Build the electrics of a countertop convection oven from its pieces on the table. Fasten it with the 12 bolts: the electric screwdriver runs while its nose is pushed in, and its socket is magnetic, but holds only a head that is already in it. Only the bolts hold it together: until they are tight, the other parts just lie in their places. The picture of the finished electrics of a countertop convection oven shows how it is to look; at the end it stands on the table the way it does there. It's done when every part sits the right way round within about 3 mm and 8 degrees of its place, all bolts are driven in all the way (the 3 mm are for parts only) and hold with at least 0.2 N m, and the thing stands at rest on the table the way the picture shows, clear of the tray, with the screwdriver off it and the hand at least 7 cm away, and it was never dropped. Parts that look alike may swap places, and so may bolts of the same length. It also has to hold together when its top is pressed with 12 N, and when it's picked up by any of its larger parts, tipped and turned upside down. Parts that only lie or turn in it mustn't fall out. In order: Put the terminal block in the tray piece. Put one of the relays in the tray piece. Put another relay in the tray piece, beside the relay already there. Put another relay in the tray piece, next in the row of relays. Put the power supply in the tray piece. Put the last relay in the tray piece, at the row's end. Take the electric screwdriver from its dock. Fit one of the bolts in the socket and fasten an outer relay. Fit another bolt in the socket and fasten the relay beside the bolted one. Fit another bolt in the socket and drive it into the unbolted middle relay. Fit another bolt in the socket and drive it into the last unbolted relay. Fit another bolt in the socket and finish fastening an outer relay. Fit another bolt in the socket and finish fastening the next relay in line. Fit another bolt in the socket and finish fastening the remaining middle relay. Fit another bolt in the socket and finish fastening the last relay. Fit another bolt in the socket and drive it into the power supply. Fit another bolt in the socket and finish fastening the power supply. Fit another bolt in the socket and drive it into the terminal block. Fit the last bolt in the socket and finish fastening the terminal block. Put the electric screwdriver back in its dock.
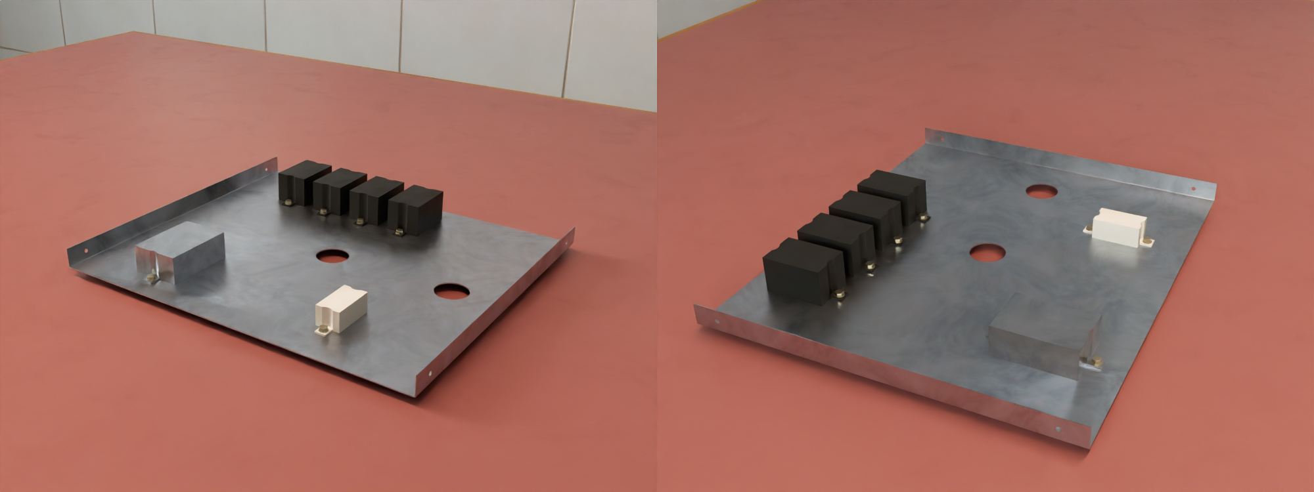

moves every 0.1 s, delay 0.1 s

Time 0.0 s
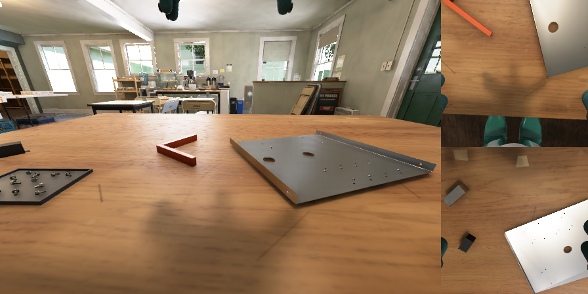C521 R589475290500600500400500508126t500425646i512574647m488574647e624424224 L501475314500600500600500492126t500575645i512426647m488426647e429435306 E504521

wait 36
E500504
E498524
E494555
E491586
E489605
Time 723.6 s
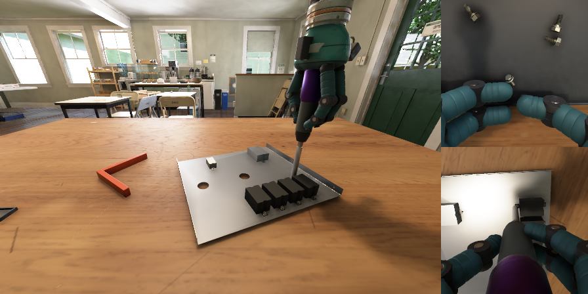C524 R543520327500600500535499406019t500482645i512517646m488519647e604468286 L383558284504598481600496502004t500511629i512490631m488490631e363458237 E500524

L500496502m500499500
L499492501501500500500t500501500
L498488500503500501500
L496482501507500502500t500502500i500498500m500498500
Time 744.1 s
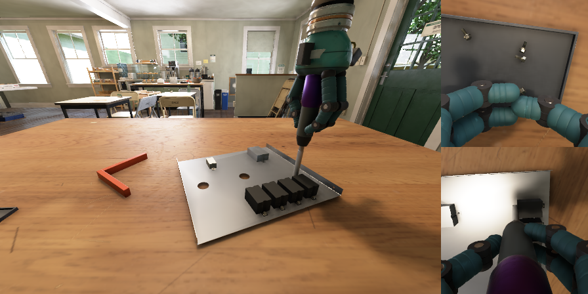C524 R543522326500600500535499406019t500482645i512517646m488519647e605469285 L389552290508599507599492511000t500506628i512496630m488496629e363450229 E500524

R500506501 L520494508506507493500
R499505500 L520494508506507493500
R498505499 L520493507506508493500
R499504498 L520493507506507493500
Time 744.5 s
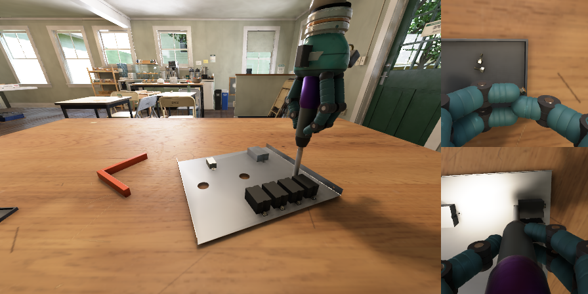C524 R543522326500600499535499406019t500482645i512517646m488519647e605470285 L398549293519597514598481498000t500506628i512496630m488496629e364449229 E500524

R500504497 L520494507505507492500
R502505498 L521496507505508492500
R503505498 L522496507505508492500
R503505499 L522496507504507492500
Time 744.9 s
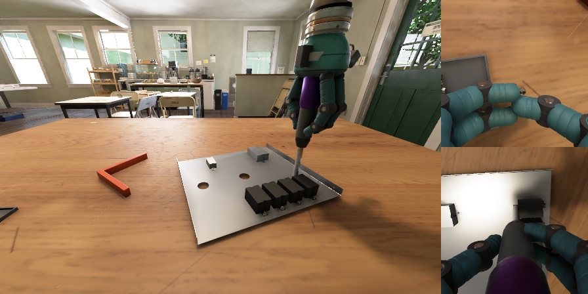C524 R543522326500600500535500406019t500482645i512517645m488519647e605470285 L407546296532593519595471485000t500506628i512496630m488496629e363449229 E500524

R503505500 L522495507504507492500
R502505501 L521494508504507492500
R501505502 L520494508504507492500
R500505502 L521496508504507492500e501505510
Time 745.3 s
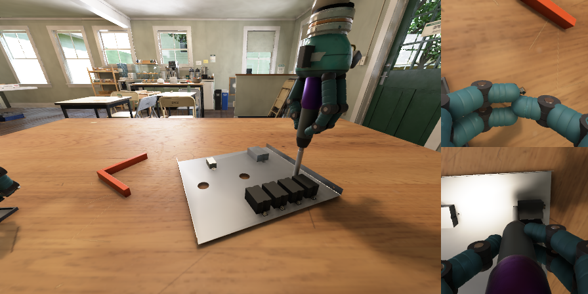C524 R543523326500600500535500406019t500482645i512517645m488519647e605470285 L417544299544587521588461473000t500506628i512496630m488496629e363451231 E500524

L521497509503507492500
R499506499 L522495510503508491500
R499508498 L521497509503508491500
R500507498 L520496510503508491500
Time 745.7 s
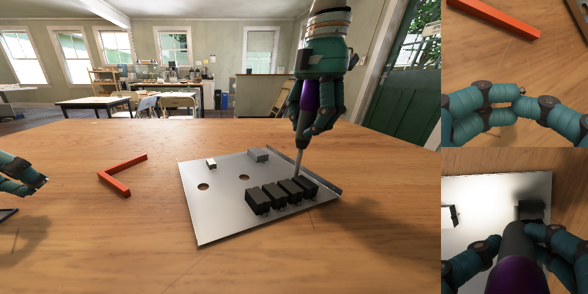C524 R543524326500600500535500406019t500482645i512517645m488519647e605470285 L427543303557580519579452462000t500506628i512496630m488496629e364455236 E500524

R500508499 L520497509503507491500
R500509499 L521498508503507491500
R500510498 L521498508502507491500
L521498508501507491500
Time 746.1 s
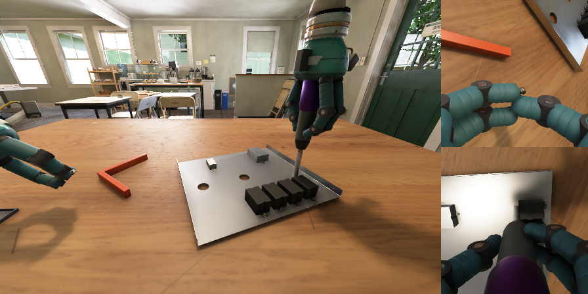C524 R543524326501600500535500406019t500482645i512517645m488519647e605471285 L436541307569570515567444451000t500506628i512496630m488496629e364462241 E500524

L522498508502506491500
R501510499 L523499508502505491500
Rt500531483m500473488 L522499507501504491500e505515513
L522499507501503491500
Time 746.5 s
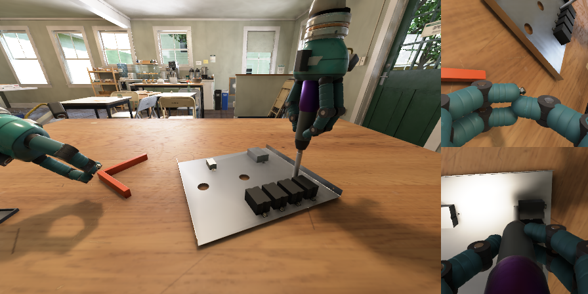C524 R543524326501600500535500406019t500482645i512517645m488519646e605471285 L446540310579560510554437444000t500506628i512496630m488496629e366470246 E500524

L523499508501502491500
L523499509501501491500
L523500508501500491500
L522499509501500491500
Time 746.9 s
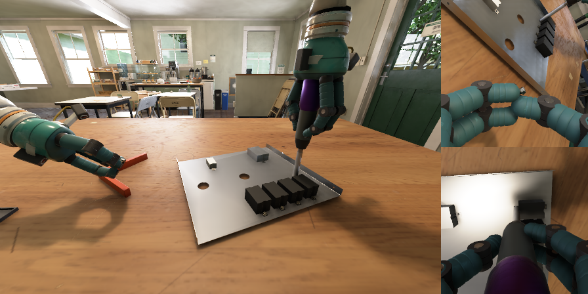C524 R543524326501600500535500406019t500482645i512517645m488519646e605470285 L455539313587548508544431442000t500506628i512496630m488496629e368477251 E500524

L520499509501500492500
L518500507501500492500
L516500506501500493500
L511499504500500495500
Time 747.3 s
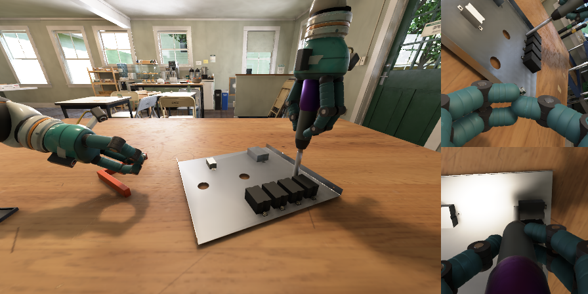C524 R543524326501600500535500407019t500482645i512517645m488519646e605471285 L464539316592537509535427441000t500506628i512496630m488496629e371485254 E500524

L506499503500499497500
L503500502
hold
hold
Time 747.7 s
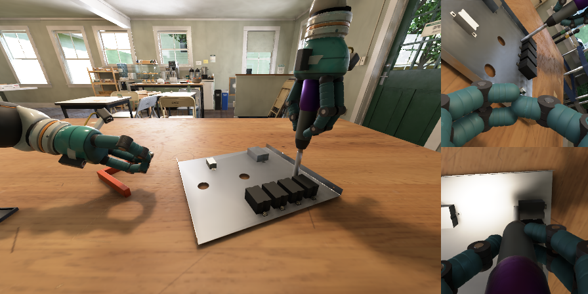C524 R543524326501600500535500406019t500482645i512517645m488519646e605471285 L467538317594534510533426441000t500506628i512496630m488496629e373489255 E500524

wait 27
R501507499
R501504499
R501501500
R500497500
R500494500
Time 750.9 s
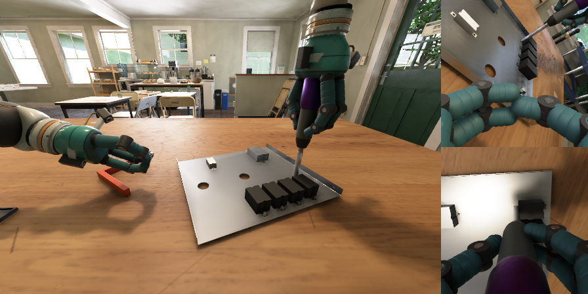C524 R543523326500600500535500406019t500482645i512517645m488519647e605470285 L467538317594534510533426441000t500506628i512496630m488496629e373489255 E500524

R500488500
R499478500
R494473499500497501500
R487472498500493502500
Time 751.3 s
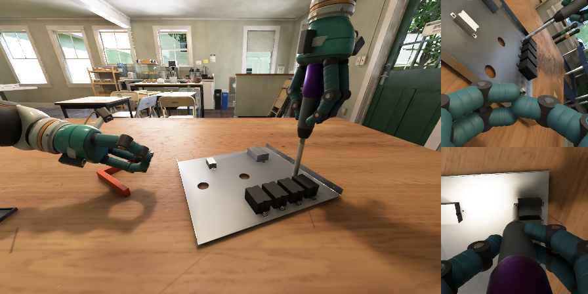C524 R543516326500600500536500407019t500482645i512517646m488519647e605468285 L467538317594534510533426441000t500506628i512496630m488496629e373488255 E500524

R476474497501488504500
R464479495501481506500
R457483494501477507500
R455483494501476508500
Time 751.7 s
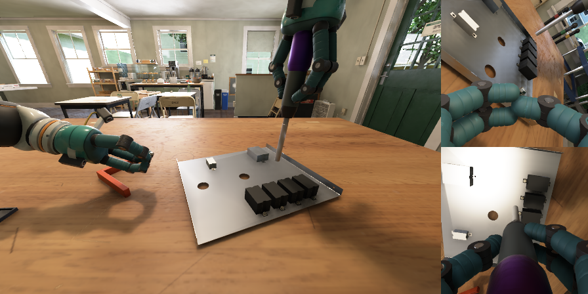C524 R530506324493600500556504417019t500482645i512517646m488519647e599464288 L467538317594534510533426441000t500506628i512496630m488496629e373489255 E500524

R455482496502475508500m500472488
R455482496502475508500
R456482496503476508500
R458482496505477509500
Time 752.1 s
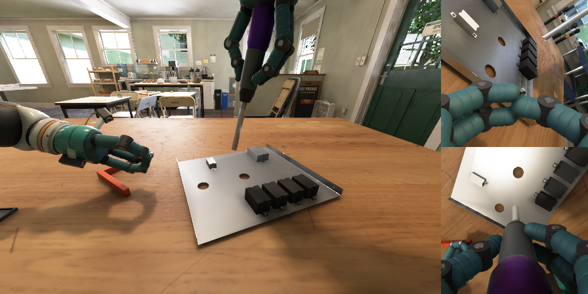C524 R510498322482598498581514443019t500482645i512517646m488519647e588463294 L467538317594534510533426441000t500506628i512496630m488496629e373489255 E500524

R458484495506477509500
R457485495506477509500t500530484
R458488495505478508500
R463494495504482506500
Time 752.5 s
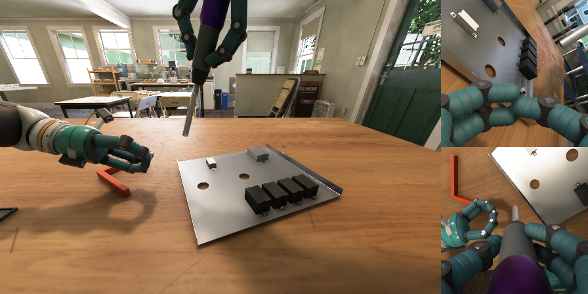C524 R491492320470595497593529476019t500482645i512517646m488519647e576462297 L467538317594534510533426441000t500506628i512496630m488496629e373489255 E500524

R472501496503488505500
R483510497502494503500
R492514498
R496512498
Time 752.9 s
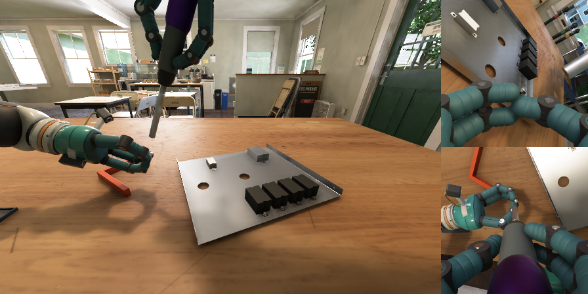C524 R481494319465594496594534492019t500482645i512517646m488519647e568464298 L467538317594534510533426441000t500506628i512496630m488496629e373489255 E500524

R498507499
hold
R500500500
hold
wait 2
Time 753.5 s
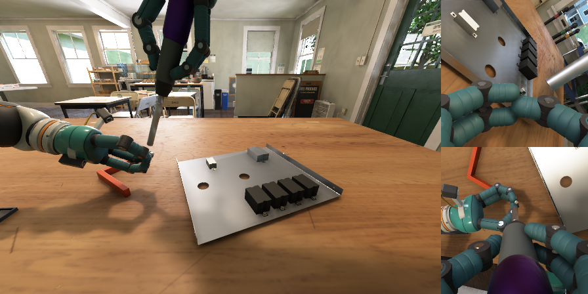C524 R480497318465594496593535492019t500482645i512517646m488519647e567466298 L467538317594534510533426441000t500506628i512496630m488496629e373489255 E500524

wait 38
Ri500476489
hold
R500501501
R500503502
R501504503
R501503503
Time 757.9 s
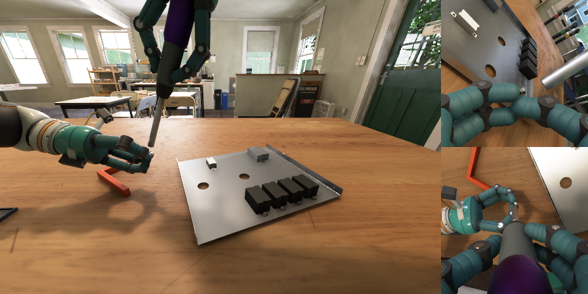C524 R480498319465594496593535492019t500482645i512517646m488519647e567467298 L467538317594534510533426441000t500506628i512496630m488496629e373489255 E500524

R500504502
R498506501
R498505500
R499504500 L500499500
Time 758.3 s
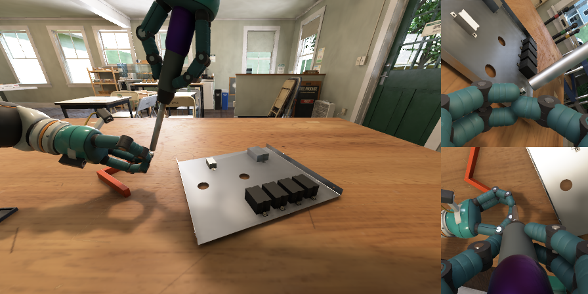C524 R479500320465594496593535492019t500482645i512517646m488519647e567468298 L467538317594534510533426441000t500506628i512496630m488496629e373489255 E500524

R499503500
R499503500500499500500
R500501500501497500500
R500500500503492500500
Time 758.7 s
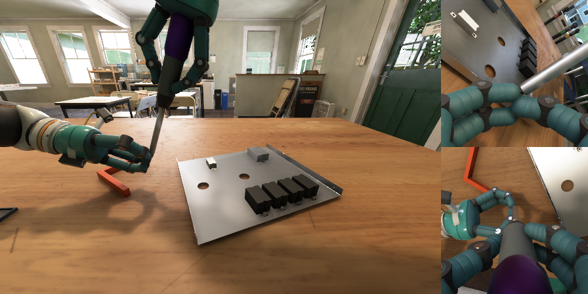C524 R479502320465594496593535493019t500482645i512517646m488519647e567469298 L467538317594534510533426441000t500506628i512496630m488496629e373488255 E500524

R499500499508479501500 Lt500499499i500502499
R499500499513467501500
R499500499515462501500
R500499499513467501500 Lm500502499
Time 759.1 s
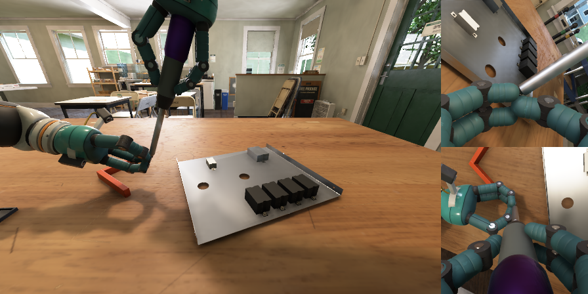C524 R479502320465594496589534531019t500482645i512517646m488519647e567469298 L466538317594534510533426441000t500506628i512496630m488496629e373488255 E500524

R500499499502494500500 L500500500500501500500t500498499
R500499500491523500500
R500500500485540499500 Lt500499500m500501500
R500500500482546499500
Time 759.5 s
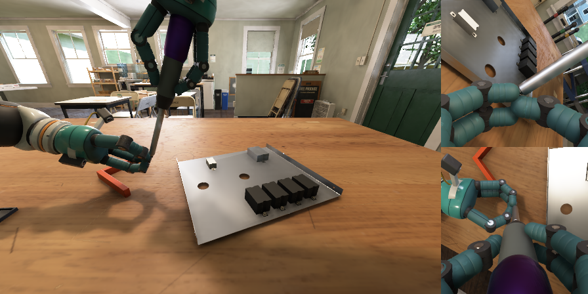C524 R479502319465594496590535527019t500482645i512517646m488519647e567469298 L466538317594534509532426441000t500506628i512496630m488496629e373489255 E500524

R500499501482547498500
R501499501482546498500
R501499501482545499500
R501500501484540499500 Li500502499
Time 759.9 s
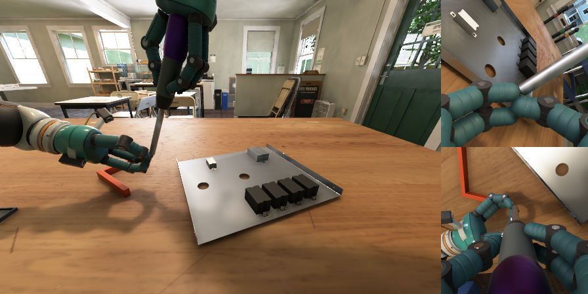C524 R479502320465594496584529454019t500482645i512517646m488519647e567468298 L466538317594534509532426441000t500506628i512496630m488496630e373489255 E500524

R500500500495514500500t500530485
R499499499504489501500
R499499500505486501500
R500499500502494500500m500472487 Lt500498499
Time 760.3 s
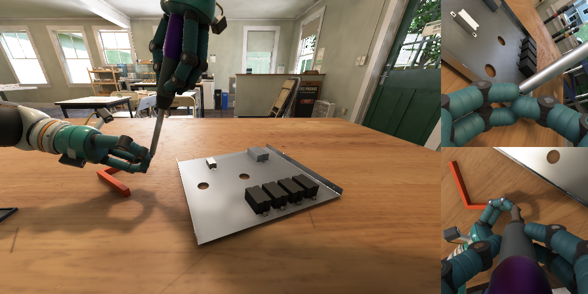C524 R479502320464593495577526442019t500482645i512517646m488519647e567469298 L466538317594534509532426441000t500506628i512496630m488496630e373489255 E500524

hold
hold
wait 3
Lt500499500
L499501500t500499500i500501500
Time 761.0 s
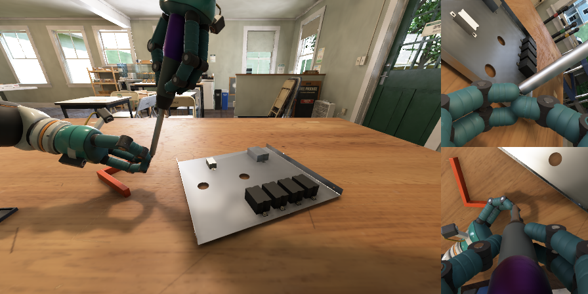C524 R479502320465593495579527445019t500482645i512517646m488519647e567469298 L466538317594534509532426441000t500506628i512496630m488496630e373489255 E500524

L499503499t500501500
L498506499m500500501
L497508500
L496509500
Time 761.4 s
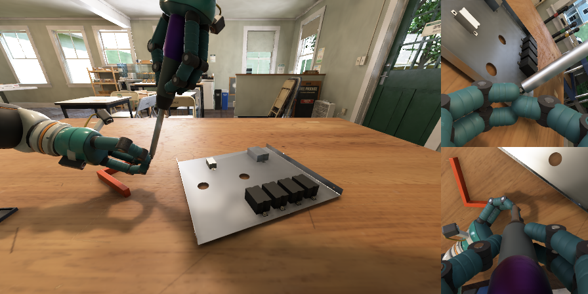C524 R479502320465593495579527444019t500482645i512517646m488519647e567469298 L466539317594534509532426441000t500507629i512496630m488496630e373489255 E500524

L497508500
hold
L500501500
hold
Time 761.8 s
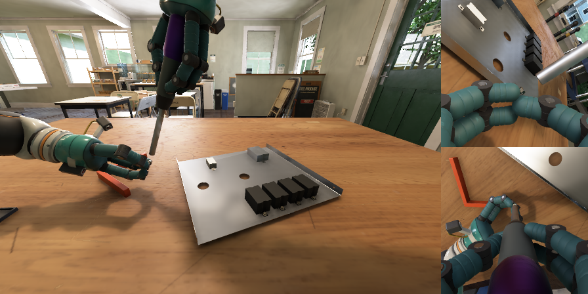C524 R479502320465593495579527444019t500482645i512517646m488519647e567469298 L465542317594534509532426441000t500507629i512496630m488496631e373491255 E500524

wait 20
Lt500498499i500501499m500502499
Lt500497499i500502499
hold
hold
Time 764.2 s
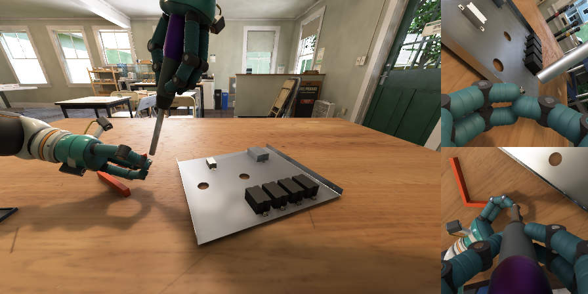C524 R479502320465593495579527444019t500482645i512517646m488519647e567469298 L465542317594534509532426441000t500506629i512496630m488496630e373491254 E500524

Lm500502499
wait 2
R500499500501499500500m500471487
R500498499502497500500
R501496499503493500500 L501498500
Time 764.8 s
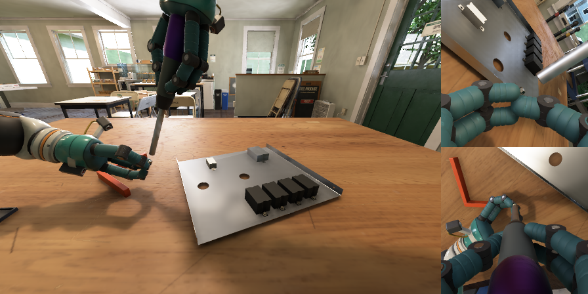C524 R479502320465593495579527445019t500482645i512517646m488519647e567469298 L465542317594534509532426441000t500506629i512496630m488497630e373491254 E500524

R501493499505487500500 L501496500
R501490499507481499500 L502495500e499494502
R501488498508479499500 L502495500
R501488498507479500500 L502494500
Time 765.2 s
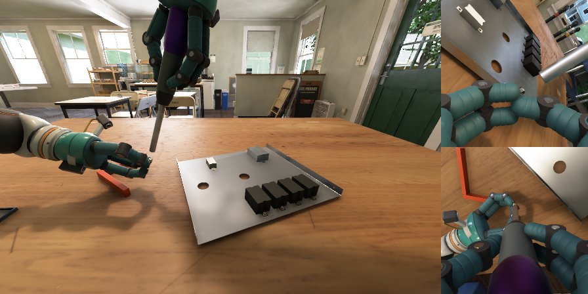C524 R479500320466594496588530463019t500482645i512517646m488519647e567467299 L465541317594534509532426441000t500506629i512496630m488497630e373490255 E500524

R501492498506484500500 L502494501
R501495499504491500500t500529485 L501495501
R501497499502496500500 L501497500
L501498499
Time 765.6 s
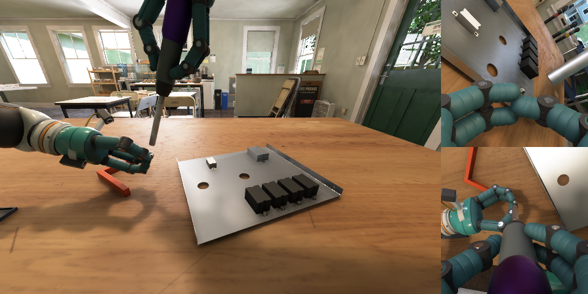C524 R479496319467594496594532487019t500482645i512517646m488519647e566465299 L466539317594534509532426441000t500506629i512496630m488497630e373488255 E500524

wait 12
R500499500
hold
hold
hold
hold
hold
hold
hold
hold
hold
R500499500
hold
hold
hold
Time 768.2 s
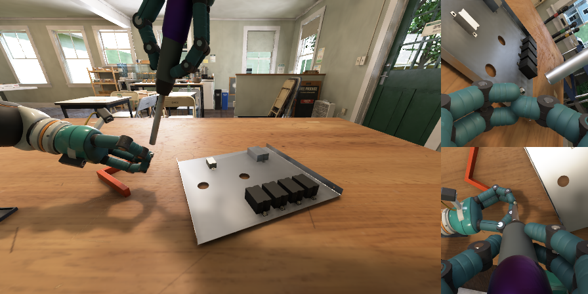C524 R479496319467594496594532488019t500482645i512517646m488519647e566465299 L466538317594534509532426441000t500506629i512496630m488497630e373488255 E500524

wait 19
R499501500
R499502501
R499504501
R499505502
R499507501
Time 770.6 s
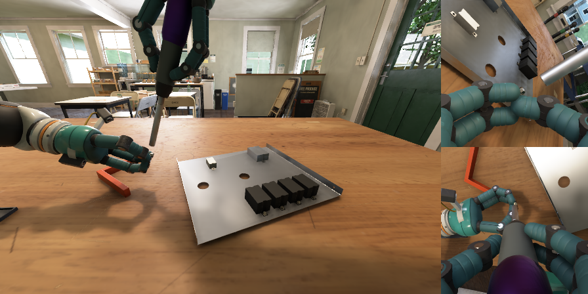C524 R479497319467594496594533488019t500482645i512517646m488519647e566465299 L466538317594534509532426441000t500506629i512496630m488497630e373488255 E500524

R498507500
R498505499
R499503499
L500499500
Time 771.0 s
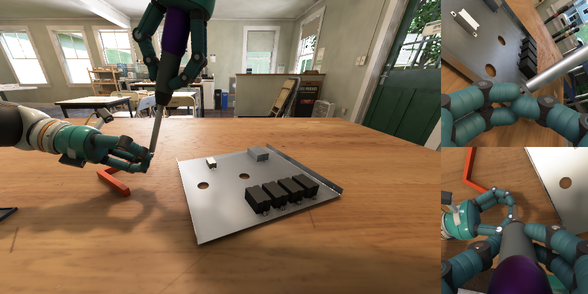C524 R478500319467594496594532488019t500482645i512517646m488519647e565467299 L466538317594534509532426441000t500506629i512496630m488497630e373488255 E500524

R499501500
R499500500501497500500
R500500500503492500500
R500500500507480500500 L500500500
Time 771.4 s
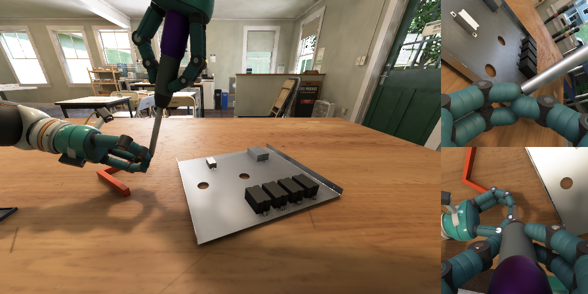C524 R478501319467594496594533490019t500482645i512517646m488519647e565468299 L466538317594534509532426441000t500506629i512496630m488497630e373488255 E500524

R499500500511468500500
R499500499513462501500
R500500499513465501500
R500500500504491500500
